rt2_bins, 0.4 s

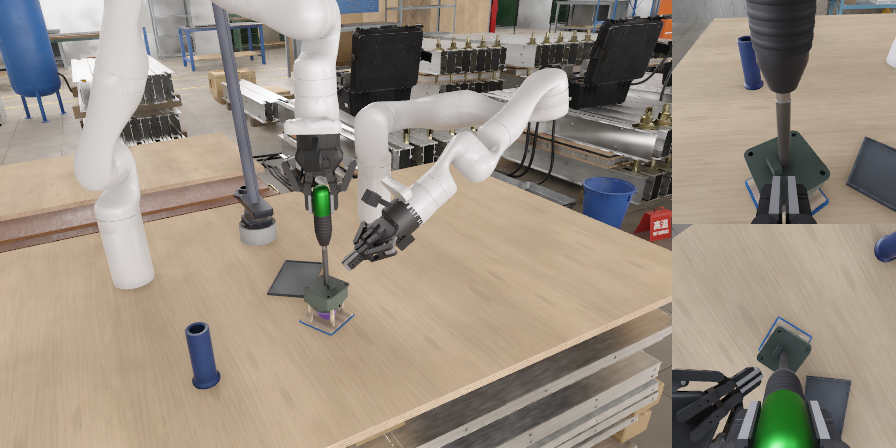R 425 5 262, 1 0 -100, -52 -86 0, 32. L 430 67 124, -5 -84 -54, -100 7 -1, 2. Camera 1184 -330 605, -82 39 -43, 45 89 -3

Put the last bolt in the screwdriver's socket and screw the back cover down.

0 128 128 127 128 128 128 254 128 128 128 128 128 128 237
